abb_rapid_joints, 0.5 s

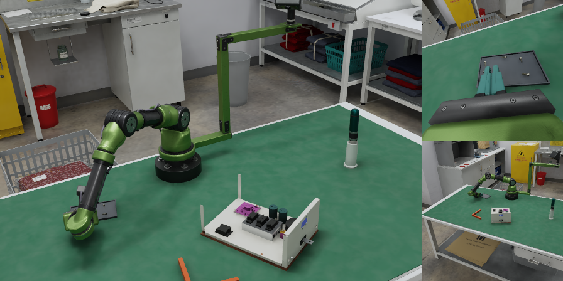R joints 54 64 0 72 -81 122 -70, 117 -388 26, -89 16 -42, 18 98 0, 5. Camera 1417 -569 905, -79 40 -46, 47 88 -4
MoveAbsJ [53.7,64.5,0.2,72.1,-81.2,122.1,-70.4], vmax, fine, tool0;
g_MoveTo 5.1;

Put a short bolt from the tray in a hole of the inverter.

MoveAbsJ [53.5,59.0,2.5,77.2,-77.7,120.7,-65.4], vmax, fine, tool0;
g_MoveTo 5.7;
